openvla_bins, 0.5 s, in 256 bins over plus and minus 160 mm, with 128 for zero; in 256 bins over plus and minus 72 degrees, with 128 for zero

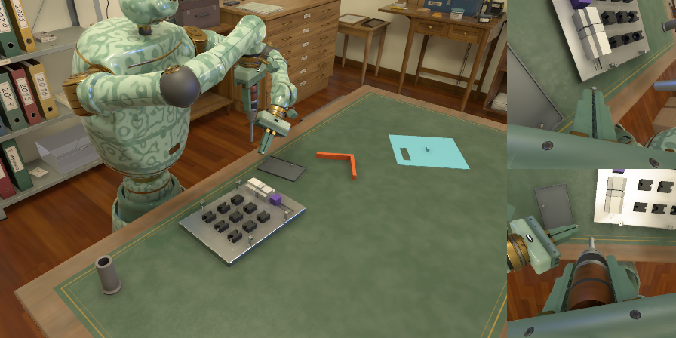R -7 -195 1165, 2 83 56, -46 50 -73, 38. L 30 -61 1292, -35 92 -15, -85 -38 -36, 2. Base. Camera 775, -1 -82 -57

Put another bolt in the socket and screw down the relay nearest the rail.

130 126 130 128 127 128 64 114 127 116 72 166 125 0 128 128 128
